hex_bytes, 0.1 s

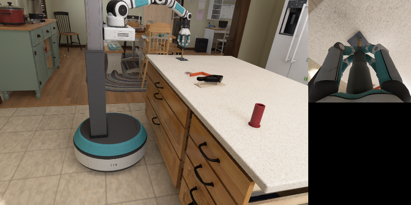R 296 290 1992, 1 100 -1, 34 -1 -94, 23, tips 0 -23 146, 21 -6 146, 11 14 146, -10 14 146, -18 -6 146. Base. Camera 1184, 3 41 91, 100 -6 0

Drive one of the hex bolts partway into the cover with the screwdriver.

7FF8007DE800800800F3C800800800800800800800800800800800800800800800800800800
